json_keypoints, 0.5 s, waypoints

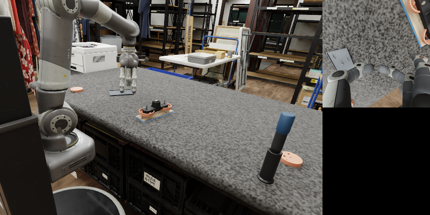R 500 73 104, -1 -1 -100, -74 -67 1, 9, tips 0 -18 158, 30 103 173, 0 15 160, -30 103 172. Base. Camera -236 -680 427, 75 53 -40, 60 -80 7
{"arm": {"points": [501.0, 73.5, 224.4, 511.2, 82.5, 104.3, 489.5, 62.7, 104.5], "thumb": [0.0, -17.8, 158.0], "index": [30.3, 102.7, 172.5], "middle": [0.0, 14.9, 160.1], "ring": [-30.3, 102.7, 172.1]}, "base": [0.0, 0.0, 0.000]}

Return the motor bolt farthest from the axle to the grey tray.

{"arm": {"points": [536.6, 218.2, 179.6, 534.1, 216.2, 59.2, 519.5, 202.7, 61.4], "thumb": [0.0, -14.7, 155.8], "index": [30.3, 102.6, 172.6], "middle": [0.0, 10.4, 157.7], "ring": [-30.3, 102.8, 172.1]}}
